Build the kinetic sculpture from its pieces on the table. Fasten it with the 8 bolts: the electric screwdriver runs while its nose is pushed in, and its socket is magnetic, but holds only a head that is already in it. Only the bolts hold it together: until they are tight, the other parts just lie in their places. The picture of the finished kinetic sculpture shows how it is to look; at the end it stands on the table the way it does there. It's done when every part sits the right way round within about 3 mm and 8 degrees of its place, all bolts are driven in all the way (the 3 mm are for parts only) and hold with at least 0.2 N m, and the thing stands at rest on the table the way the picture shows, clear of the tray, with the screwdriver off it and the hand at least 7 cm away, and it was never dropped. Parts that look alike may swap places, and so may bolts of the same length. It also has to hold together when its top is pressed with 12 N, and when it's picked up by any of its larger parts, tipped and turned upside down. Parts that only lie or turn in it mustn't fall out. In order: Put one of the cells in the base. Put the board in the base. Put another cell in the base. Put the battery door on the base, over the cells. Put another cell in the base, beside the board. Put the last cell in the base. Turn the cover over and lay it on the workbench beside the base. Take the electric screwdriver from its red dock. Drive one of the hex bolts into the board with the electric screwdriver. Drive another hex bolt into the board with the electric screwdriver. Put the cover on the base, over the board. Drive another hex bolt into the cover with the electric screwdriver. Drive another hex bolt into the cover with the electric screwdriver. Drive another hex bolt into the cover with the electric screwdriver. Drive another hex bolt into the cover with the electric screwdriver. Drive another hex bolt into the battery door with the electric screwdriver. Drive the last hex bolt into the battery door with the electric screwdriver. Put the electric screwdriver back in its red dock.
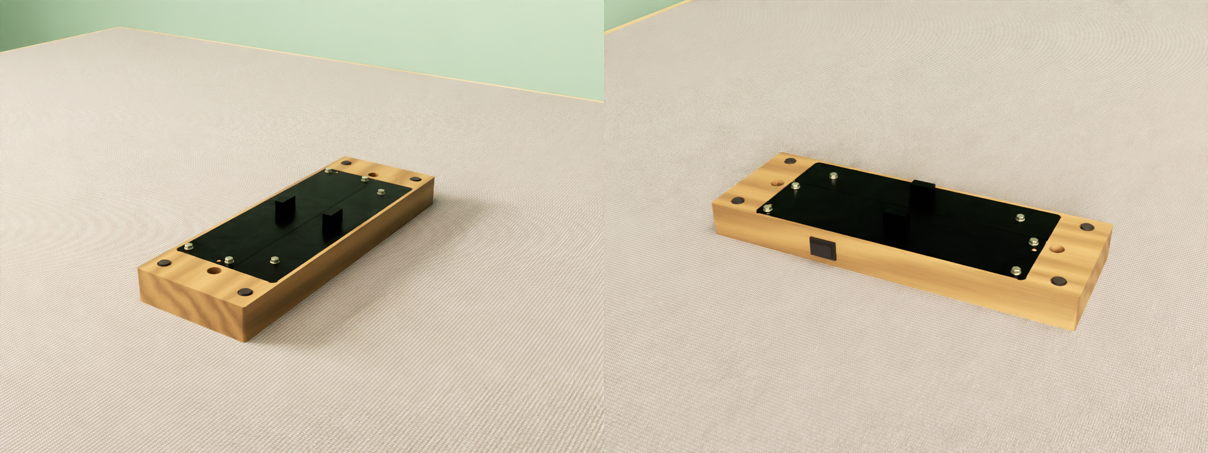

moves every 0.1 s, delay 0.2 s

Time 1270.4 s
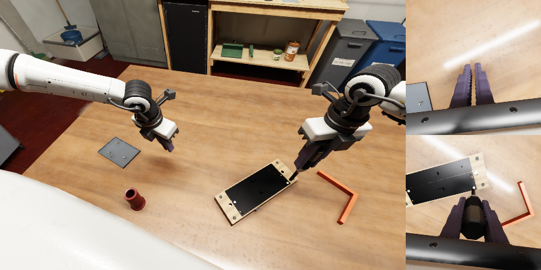C550 R573618314499600500599501514030e612543251 L465636343508599515592499461007e396536309 E523550

L462503505497458500500
L464503505497458500500
L465503505497458500500e490500491
L465502505497458499500
L465501506498457499500
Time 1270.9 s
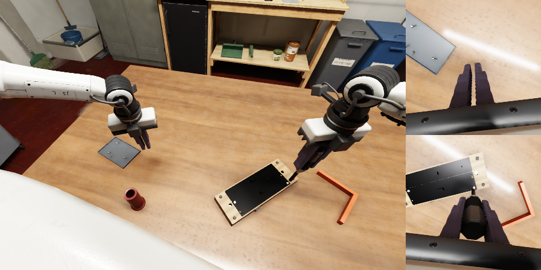C550 R573618314499600500599501514030e612542250 L445637345497599510592499539007e388538303 E523550

L466502506498457498500
L467502506499458498500
L467501506499458498500
L467502505499458498500
L467503506500458497500
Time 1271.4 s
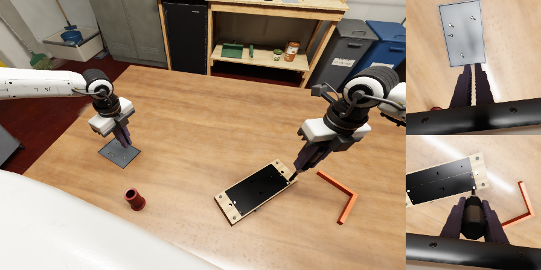C550 R573618314499600500599501514030e612543250 L426638349496600502535499594007e382539296 E523550

L469507506501461497500
L473512505501466498500
L480518504500474499500
L490525502500486500500e506501508
L497526501
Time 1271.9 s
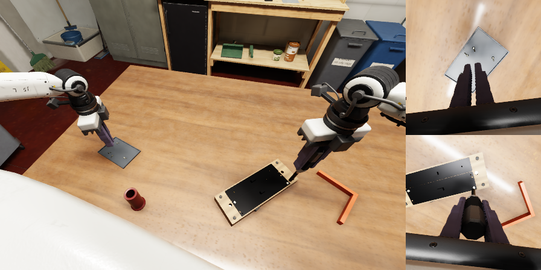C550 R573618314499600500599501514030e612543250 L410642352500600500465500594007e379541292 E523550

L498520501501500500500
L497513500
hold
L500501500500500500500
hold
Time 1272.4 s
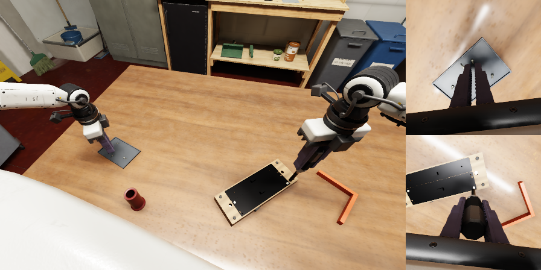C550 R573618314499600500599501514030e612543250 L408652352500600501458500591007e382542296 E523550

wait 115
L500501500500499500500
L499505501500498500500
L499508501500497500500
L500508500
L500505500
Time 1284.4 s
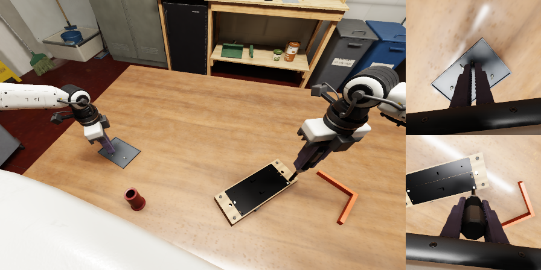C550 R573618314499600500599501514030e612543250 L407654353500600501456500590007e383543297 E523550

hold
hold
L500500500500500500493
hold
hold
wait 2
